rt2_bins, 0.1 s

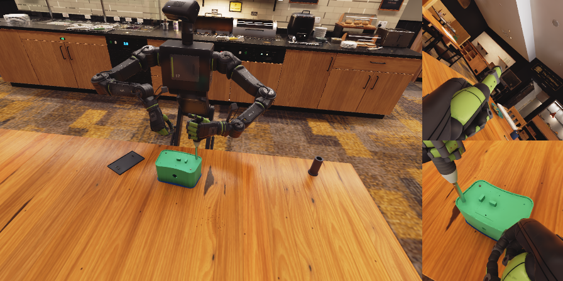R 458 19 147, -33 53 -78, 94 13 -31, 0, tips 18 40 106, 20 50 107, 6 43 69, -10 41 62, -21 40 56. L 550 102 277, -24 -97 8, -96 23 -15, 0, tips 65 -95 80, 22 -39 75, 5 -36 73, -11 -34 72, -29 -46 78. Base. Camera 1303 288 748, -80 -8 -59, -13 99 5

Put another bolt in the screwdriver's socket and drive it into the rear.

0 130 125 127 127 127 120 255 128 128 128 128 129 128 128 128 128 128 128 128 128 128 129 128 128 128 128 128 128 255 128 128 128 128 128 128 128 128 128 128 128 128 128 128 128 128 128 128
